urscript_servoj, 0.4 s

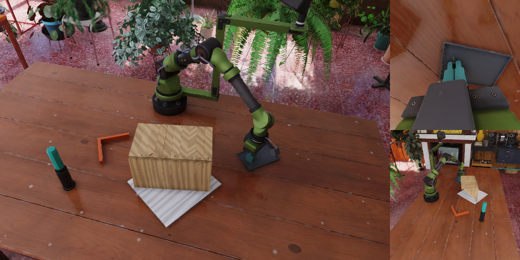R joints -55 48 7 80 -25 65 164, 252 429 17, -3 -5 -100, -88 47 0, 6. Camera 1028 377 887, -70 -17 -70, -25 97 2
servoj([-0.9617, 0.8412, 0.1261, 1.3945, -0.4287, 1.1366, 2.8671])
rq_move(239)

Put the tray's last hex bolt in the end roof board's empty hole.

servoj([-0.9542, 0.7345, 0.2132, 1.3646, -0.6639, 1.3256, 2.4886])
rq_move(255)
